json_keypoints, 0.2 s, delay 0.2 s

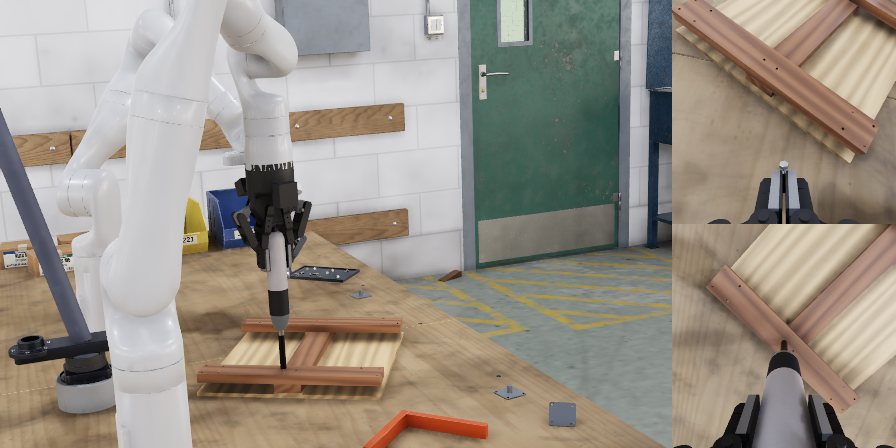R 299 -101 229, 0 0 -100, 97 26 0, 32. L 411 272 105, -5 -65 -76, -98 -12 17, 2. Camera -75 -1509 584, 31 93 -21, 94 -33 -5
{"right": {"points": [298.5, -101.3, 349.5, 273.4, -107.9, 229.4, 323.7, -94.2, 229.5]}, "left": {"points": [417.4, 349.2, 196.4, 400.6, 270.4, 106.8, 421.8, 273.0, 103.2]}}

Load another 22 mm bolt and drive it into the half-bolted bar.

{"right": {"points": [297.7, -102.5, 345.5, 277.2, -107.6, 225.5, 318.2, -96.6, 225.5]}, "left": {"points": [417.4, 349.1, 196.4, 401.4, 270.4, 106.7, 421.1, 272.8, 103.3]}}
